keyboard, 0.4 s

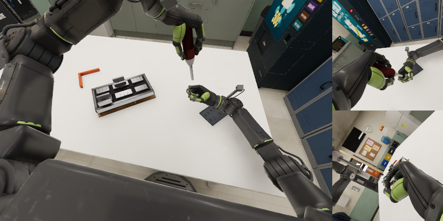R 93 419 366, -91 -19 -38, -39 0 92, 0, tips 18 41 106, 19 54 107, 7 45 63, -10 43 56, -22 42 51. L 71 223 369, 19 98 -3, -87 16 -46, 27, tips 16 -25 124, 24 -68 125, 6 -67 124, -10 -43 56, -22 -42 51. Base. Head 12 56. Camera 564, 0 83 56, 100 0 0

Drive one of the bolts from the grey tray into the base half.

L> d12 f26 w1 k1 q7 j7 x15
